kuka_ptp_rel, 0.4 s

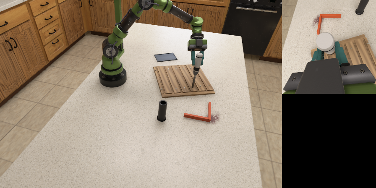R joints -28 34 -4 85 -70 88 89, 483 54 182, 21 -67 -71, -96 -29 -1, 33. Camera 465 -930 772, -22 72 -66, 95 30 1

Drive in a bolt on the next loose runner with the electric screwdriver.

PTP_REL {A1 -0.12, A2 -0.43, A3 -0.18, A4 -1.09, A5 -0.07, A6 1.07, A7 -1.77}
GRIP(23.3)
